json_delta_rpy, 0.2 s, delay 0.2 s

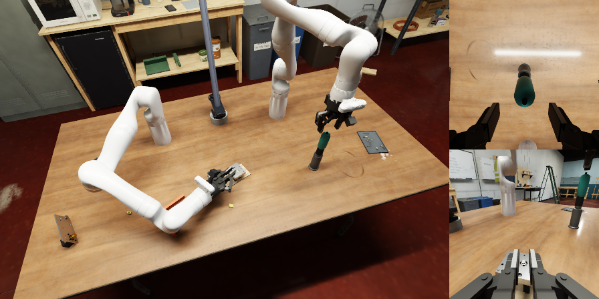R 442 -60 98, -55 83 -13, 83 55 0, 13. L 459 346 262, 0 0 -100, 0 -100 0, 65. Camera 1001 -186 923, -64 13 -76, 26 96 -5

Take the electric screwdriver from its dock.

{"right": {"position": {"x": 0.0, "y": -0.1, "z": 0.0}}, "left": {"position": {"x": 0.0, "y": -0.1, "z": 0.0}}}
